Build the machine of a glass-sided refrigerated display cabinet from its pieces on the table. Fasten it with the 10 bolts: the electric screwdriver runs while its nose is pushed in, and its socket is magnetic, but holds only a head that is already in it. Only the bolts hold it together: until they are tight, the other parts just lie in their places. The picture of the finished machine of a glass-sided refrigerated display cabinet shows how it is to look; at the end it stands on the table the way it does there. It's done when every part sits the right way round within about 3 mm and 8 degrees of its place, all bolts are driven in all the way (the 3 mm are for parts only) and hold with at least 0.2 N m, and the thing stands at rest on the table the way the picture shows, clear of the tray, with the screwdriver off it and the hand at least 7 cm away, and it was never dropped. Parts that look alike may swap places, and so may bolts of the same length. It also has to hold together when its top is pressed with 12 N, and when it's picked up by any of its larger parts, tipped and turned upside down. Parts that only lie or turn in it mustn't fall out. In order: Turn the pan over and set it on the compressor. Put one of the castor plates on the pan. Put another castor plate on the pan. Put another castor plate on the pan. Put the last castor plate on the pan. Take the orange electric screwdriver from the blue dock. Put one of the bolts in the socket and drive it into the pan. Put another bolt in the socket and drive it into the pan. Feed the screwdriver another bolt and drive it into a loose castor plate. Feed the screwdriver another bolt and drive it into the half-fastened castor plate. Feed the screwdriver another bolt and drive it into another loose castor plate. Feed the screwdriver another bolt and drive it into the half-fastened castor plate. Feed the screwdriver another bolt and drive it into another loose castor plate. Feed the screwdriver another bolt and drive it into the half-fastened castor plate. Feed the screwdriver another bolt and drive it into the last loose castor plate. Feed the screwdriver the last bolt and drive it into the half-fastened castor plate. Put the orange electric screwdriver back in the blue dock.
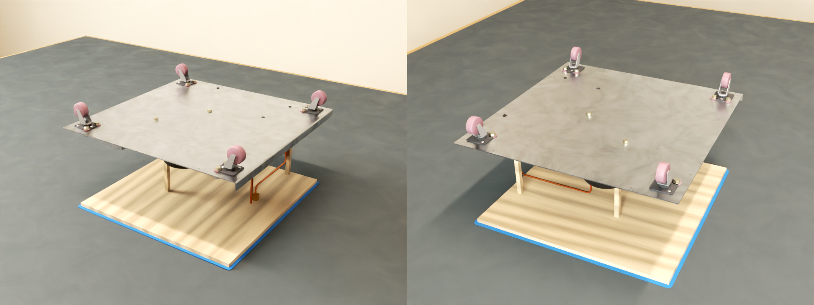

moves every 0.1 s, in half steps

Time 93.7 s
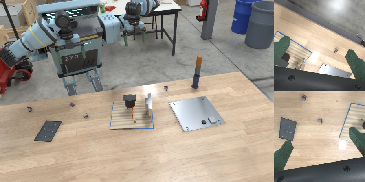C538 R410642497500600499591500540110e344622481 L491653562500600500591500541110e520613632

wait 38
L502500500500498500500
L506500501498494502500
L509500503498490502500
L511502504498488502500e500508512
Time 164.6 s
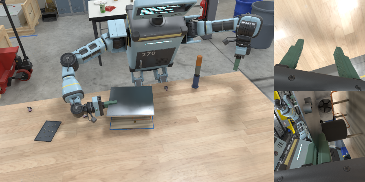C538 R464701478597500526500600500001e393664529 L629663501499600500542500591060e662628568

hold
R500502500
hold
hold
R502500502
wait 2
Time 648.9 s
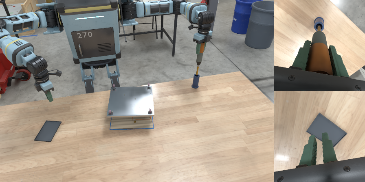C538 R376685469500600500566500425012e318600510 L592665548499600500581500559034e565615620

L500512498
L500522498
L500532498
L502542498
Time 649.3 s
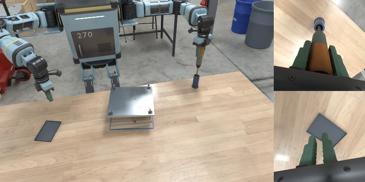C538 R376685469500600500566500425012e318600510 L592671548499600500581500559034e566615620

L500548500
L500550500
L500546500
L500540500
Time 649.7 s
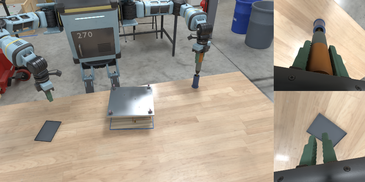C538 R376685469500600500566500425012e318600510 L592682547499600501581500559034e566616619

L498534500
L498524500
L498516500
L500510502
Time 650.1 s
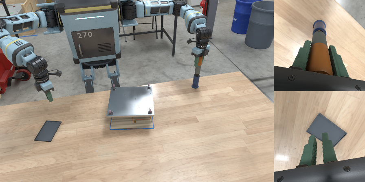C538 R376685469500600500566500425012e318600510 L592688548499600501581500559034e566616618

L500508502
hold
L498502500
hold
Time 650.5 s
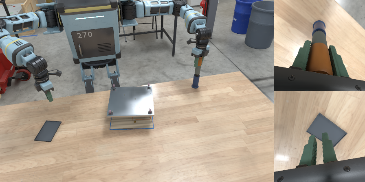C538 R376685469500600500566500425012e318600510 L592688548499600501581500559034e566616618

hold
R500500500 L500502500498500500500
hold
hold
hold
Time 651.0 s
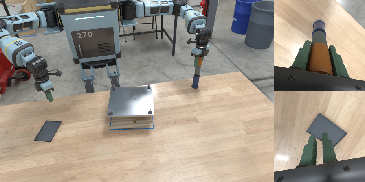C538 R376685469500600500566500425012e318600510 L592688548500600500581500559034e566616618

L500504498500500500522
hold
hold
hold
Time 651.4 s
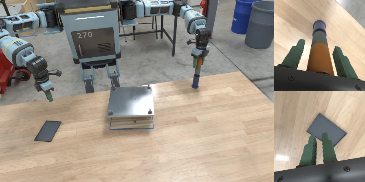C538 R376685469500600500566500425012e318600510 L592689548500600500581500559056e566616618

L500498502
L500494502
L502484500
L500468500
